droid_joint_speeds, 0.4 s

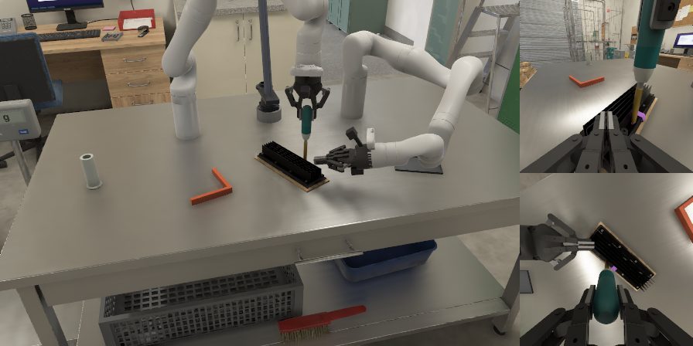R joints 54 31 16 84 -9 66 -59, 419 21 211, 0 1 -100, -39 -92 -1, 31. L joints -28 93 -65 76 -2 65 112, 494 51 81, -42 -89 -21, -91 42 1, 2. Camera 1579 -364 778, -82 17 -54, 21 98 -2

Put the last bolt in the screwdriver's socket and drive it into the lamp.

[-0.01, 0.02, -0.01, 0.05, 0.00, -0.07, 0.01, 1.00, 0.00, 0.00, 0.00, 0.00, 0.00, 0.00, 0.00, 0.93]
